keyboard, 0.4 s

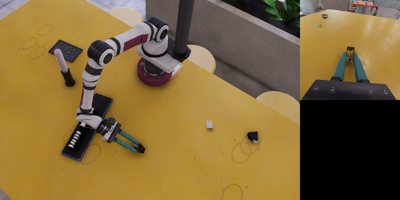R -54 1086 436, 81 47 -35, -40 1 -92, 22. Camera 1875, 0 85 52, 100 0 0

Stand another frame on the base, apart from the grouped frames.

> d10 r16 s6 i13 e11 l8 x22
